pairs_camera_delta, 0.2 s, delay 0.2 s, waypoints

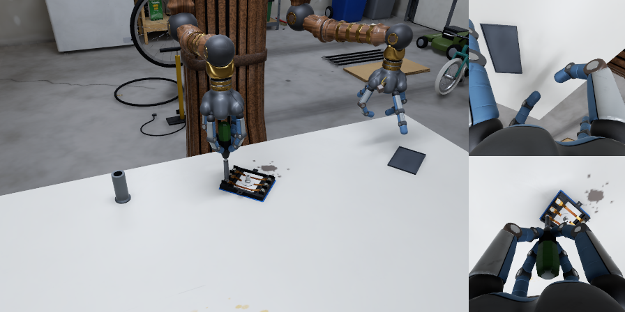R -29 -34 1116, 4 86 51, 84 25 -49, 27, tips 0 -23 177, 24 0 178, 1 23 178, -21 0 179. L 524 -147 1341, -1 83 56, -98 12 -19, 46, tips 0 33 163, 146 0 158, 0 -33 163, -146 0 157. Base. Camera 745, 1 -83 -56

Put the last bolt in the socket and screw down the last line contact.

R: position x=+4 y=+1 z=-2 rotation rx=+0.9 ry=-1.0 rz=+1.7 grip=-16 thumb thumb_x=-1 thumb_y=+26 thumb_z=-17 index index_x=-36 index_y=+0 index_z=-23 middle middle_x=-1 middle_y=-37 middle_z=-26 ring ring_x=+37 ring_y=-1 ring_z=-26 | L: position x=+0 y=+1 z=+0 rotation rx=+0.2 ry=+0.0 rz=-0.1 grip=+1 thumb thumb_x=+0 thumb_y=+0 thumb_z=+0 index index_x=+0 index_y=+0 index_z=+0 middle middle_x=+0 middle_y=+0 middle_z=+0 ring ring_x=+0 ring_y=+0 ring_z=+0 | base forward=+0 left=+0 turn_left=+0.0
